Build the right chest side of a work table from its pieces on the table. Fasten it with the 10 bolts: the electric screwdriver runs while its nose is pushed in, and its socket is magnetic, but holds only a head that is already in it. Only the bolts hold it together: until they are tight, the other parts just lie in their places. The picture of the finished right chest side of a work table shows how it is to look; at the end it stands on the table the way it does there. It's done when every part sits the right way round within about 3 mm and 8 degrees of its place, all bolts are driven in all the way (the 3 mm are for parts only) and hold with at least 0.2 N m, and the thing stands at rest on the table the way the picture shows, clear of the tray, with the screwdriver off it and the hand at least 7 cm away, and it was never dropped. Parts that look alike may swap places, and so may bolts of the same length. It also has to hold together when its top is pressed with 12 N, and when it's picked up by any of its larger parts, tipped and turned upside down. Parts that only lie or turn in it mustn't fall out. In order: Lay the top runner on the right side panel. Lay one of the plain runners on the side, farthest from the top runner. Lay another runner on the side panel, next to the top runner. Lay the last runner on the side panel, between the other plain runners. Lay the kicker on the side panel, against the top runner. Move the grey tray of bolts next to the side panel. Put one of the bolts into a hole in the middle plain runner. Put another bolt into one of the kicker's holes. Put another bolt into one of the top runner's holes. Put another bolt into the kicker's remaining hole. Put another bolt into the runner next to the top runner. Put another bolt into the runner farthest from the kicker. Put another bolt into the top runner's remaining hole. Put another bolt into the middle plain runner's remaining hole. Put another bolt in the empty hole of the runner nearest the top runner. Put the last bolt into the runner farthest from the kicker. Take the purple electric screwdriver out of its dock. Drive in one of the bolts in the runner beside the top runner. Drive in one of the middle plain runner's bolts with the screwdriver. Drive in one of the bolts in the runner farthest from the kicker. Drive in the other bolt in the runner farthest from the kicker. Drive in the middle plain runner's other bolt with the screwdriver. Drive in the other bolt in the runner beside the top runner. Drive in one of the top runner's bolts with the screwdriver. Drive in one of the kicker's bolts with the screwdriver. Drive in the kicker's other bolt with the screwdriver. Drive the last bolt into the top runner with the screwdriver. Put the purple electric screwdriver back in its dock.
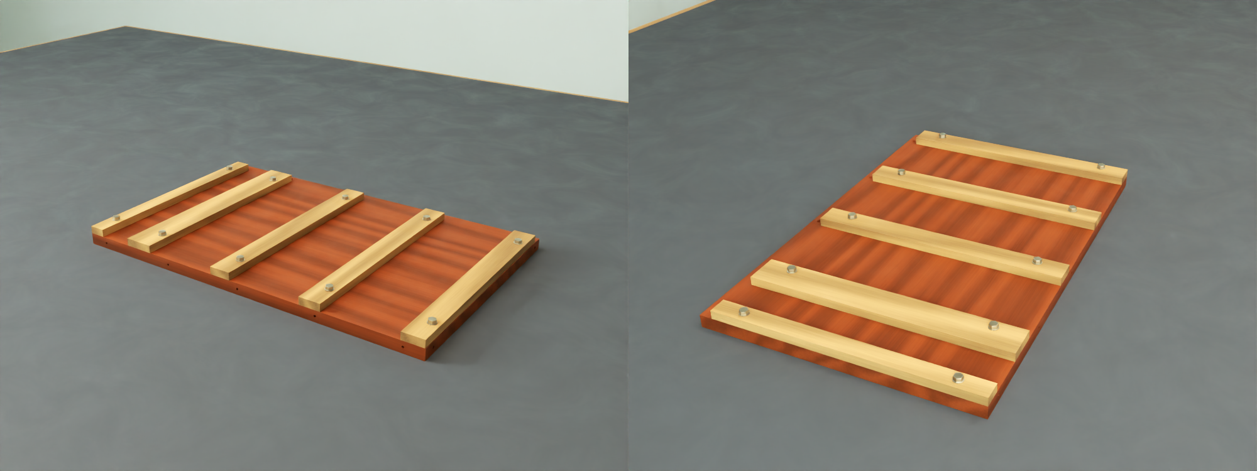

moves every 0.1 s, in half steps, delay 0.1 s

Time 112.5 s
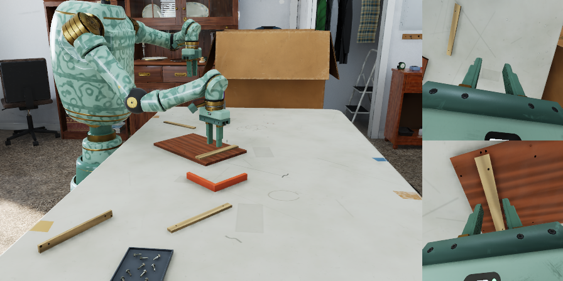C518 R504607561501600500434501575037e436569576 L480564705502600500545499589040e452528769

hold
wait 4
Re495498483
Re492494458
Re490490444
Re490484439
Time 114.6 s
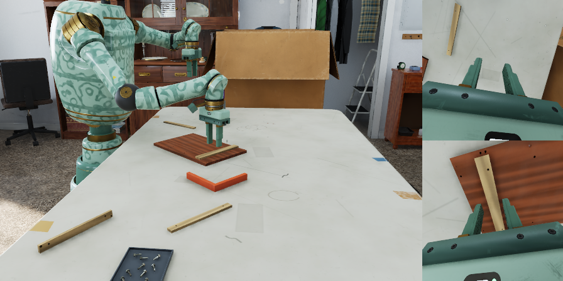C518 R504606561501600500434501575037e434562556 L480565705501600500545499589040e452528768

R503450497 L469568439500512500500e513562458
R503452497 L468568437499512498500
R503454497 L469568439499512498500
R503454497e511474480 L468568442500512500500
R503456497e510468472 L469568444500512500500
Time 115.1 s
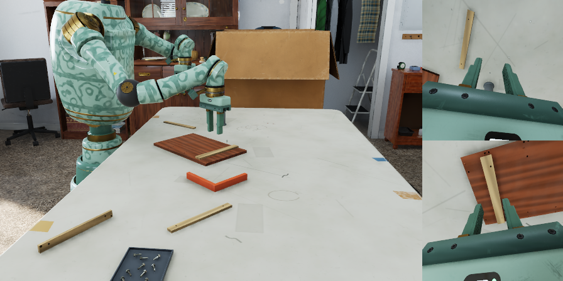C518 R505594561501600500434501575037e436557553 L472583689502600501555499584040e455543757

R502462499e508466471 L470566447499510498500
R502468499 L475564454497508499500
R501472497502500499500e504476483 L480560467498508501500
R502476499 L489552483
R502482499e504482488 L493538494e474530493
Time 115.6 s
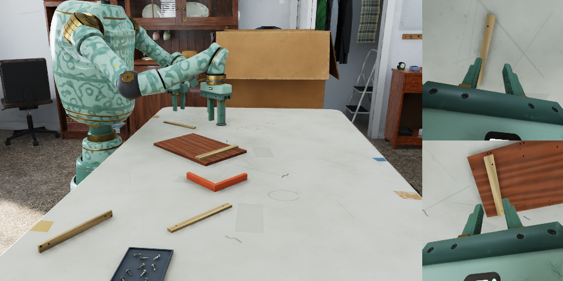C518 R506584560501600500434501575037e438550547 L465601676501600500562499578040e452559745

L498518501499500498500
hold
hold
R497498499
hold
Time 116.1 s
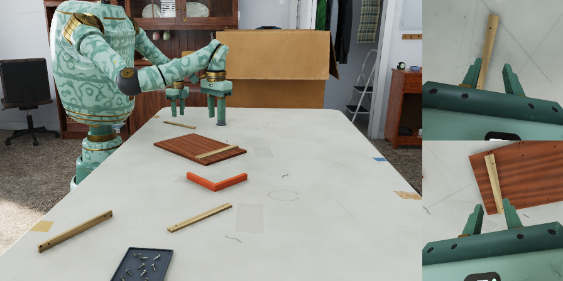C518 R506582560501600500434501575037e439547545 L464606676502600500562499578040e448563744

hold
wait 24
L497506497500500500492
L493518488
L491526484
L492530486
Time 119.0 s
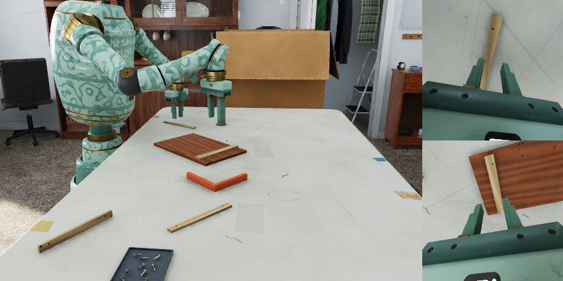C518 R506582560501600500434501575037e439547545 L463609674501600500562499578032e448564743

L494528491501498497500
L496522495
L497516499500500500500
L498512501
L500506500500500500468
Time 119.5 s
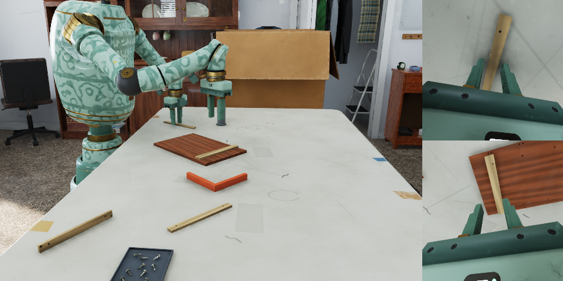C518 R506582560501600500434501575037e439547545 L462615672502600501562498578032e445567741

hold
hold
hold
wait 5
Le538464513
L498488501
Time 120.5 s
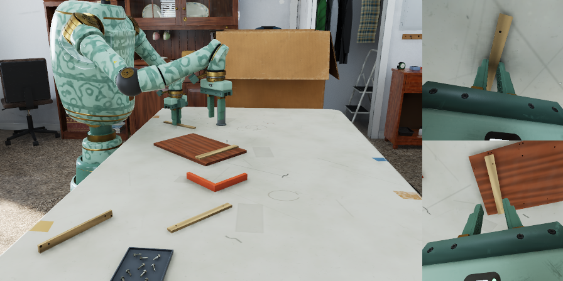C518 R506582560501600500434500575037e439547545 L462616672502600501562498579017e445568741

L501466502
L498446501
L498434501
L498434501
R500500500 L498438501
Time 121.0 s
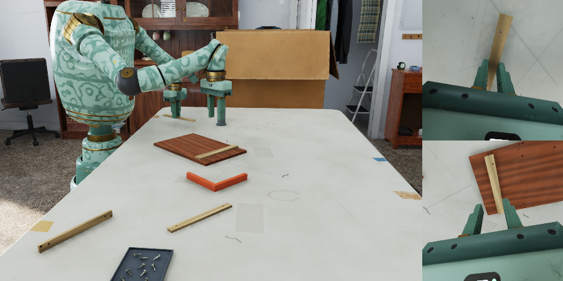C518 R506582560501600500434501575037e439547545 L462605672502600500562498579017e454558743

L498456501
L500480500
hold
hold
hold
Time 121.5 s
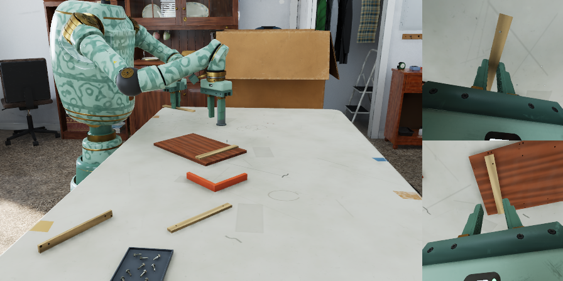C518 R506582560501600500434500575037e439547545 L462596672502600501562498579017e459552743

B500499500
B501493500
B502483500
B503472500
B504462499
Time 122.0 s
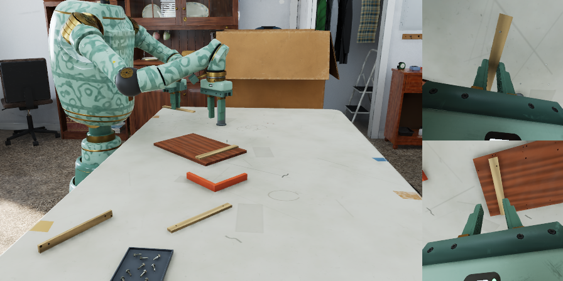C518 R506582555501600500434501575037e439547542 L462596668502600500562498579017e459552739

B505454499
B505447500
B506443500
B506442500
B506443499
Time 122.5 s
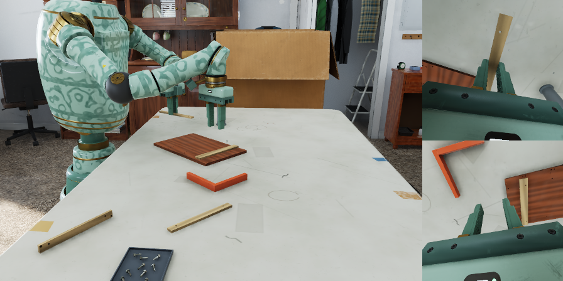C518 R505582527501600500434501575037e438547516 L462596640502600501562498578017e459552713

B505446499
B505452500
B504461500
B503471500
B502481500
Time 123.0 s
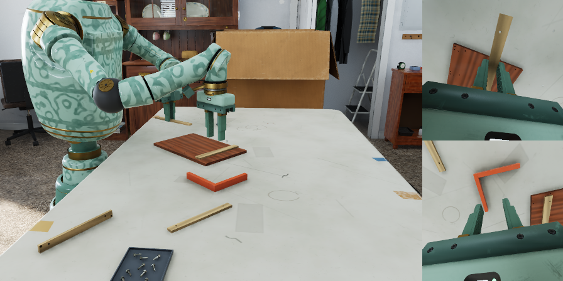C518 R505583501501600501434500575037e437547489 L461596614502600501562498578017e459552686

hold
hold
hold
hold
hold
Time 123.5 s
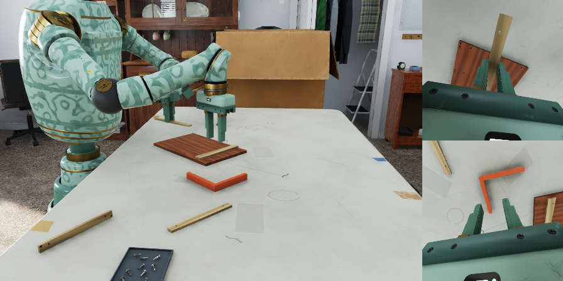C518 R505582499501600500434501575037e437547484 L461596611502600501562498578017e459552681

hold
hold
hold
hold
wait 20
L500500500500504500500
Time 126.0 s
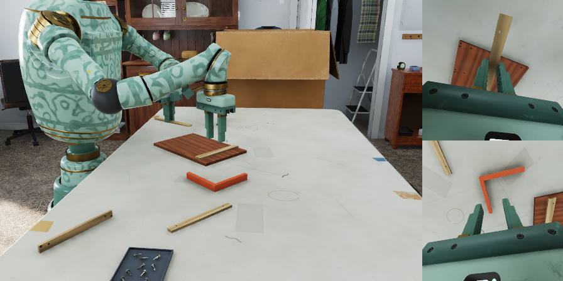C518 R505582498501600500434500575037e437547484 L461596611502600501562498578017e459552681

L504500500500518500500
L507500501500534500500
L510498503500546500500
L510500503500552500500
L510500503500554500500e491510499
